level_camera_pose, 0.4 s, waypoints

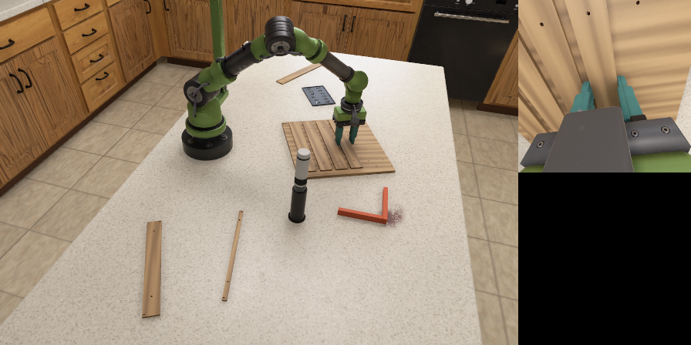R 298 749 1031, 1 100 0, 99 -1 12, 37. Camera 772, 1 66 75, 100 -1 0
R574687508501600500599499512037

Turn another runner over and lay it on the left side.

R574687509501600500599499513052
